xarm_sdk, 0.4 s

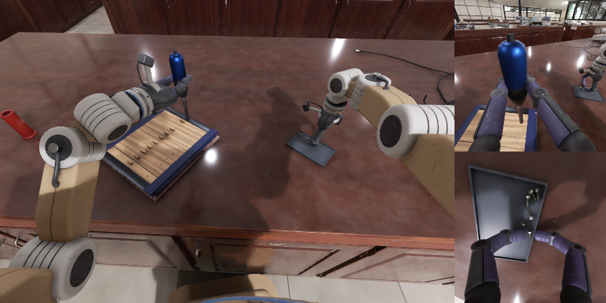R 552 -399 5, 0 0 -100, 74 -67 0, 13, tips 0 -15 130, 0 14 131. L 583 21 265, 77 -61 -18, -61 -79 6, 13, tips 0 -9 150, 0 -39 157. Base. Head -8 50. Camera 104 -12 546, 63 -9 -77, -14 -99 0
right.set_servo_cartesian([551.9, -399.2, 5.4, 180.0, -0.2, 47.7])
right.set_gripper_position(84)
right.move_thumb(0.0, -15.1, 130.0)
right.move_index(0.0, 14.0, 130.6)
left.set_servo_cartesian([583.2, 20.8, 265.1, 163.1, -78.9, -21.4])
left.set_gripper_position(90)
left.move_thumb(0.0, -9.1, 149.9)
left.move_index(0.0, -39.0, 156.7)
base.move(0.0, 0.0, 0.0)
head.move(-7.9, 50.1)

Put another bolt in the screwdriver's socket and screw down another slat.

right.set_servo_cartesian([552.3, -399.0, 5.2, 179.9, -0.1, 47.7])
right.set_gripper_position(29)
right.move_thumb(0.0, -10.1, 130.0)
right.move_index(0.0, 8.9, 130.5)
left.set_servo_cartesian([583.2, 21.1, 265.2, 163.5, -78.9, -21.8])
left.set_gripper_position(0)
left.move_thumb(4.0, -58.1, 107.9)
left.move_index(-4.0, 25.5, 139.7)
base.move(0.0, -0.1, 0.0)
head.move(-7.8, 50.1)
